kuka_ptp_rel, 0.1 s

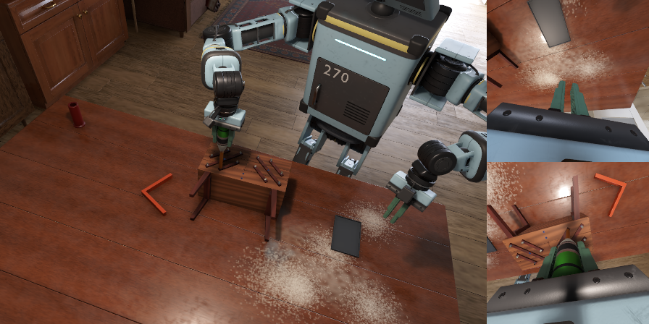R joints 89 33 -75 84 -99 100 29, 520 -197 288, 0 -1 -100, 35 -94 1, 37. L joints 104 74 -104 127 -109 67 -133, 406 329 252, 34 -5 -94, 17 98 1, 12. Torso joints 512. Base. Camera 1142 270 1019, -59 -36 -73, -60 79 9

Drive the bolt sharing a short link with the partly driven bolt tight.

R: GRIP(0.0)
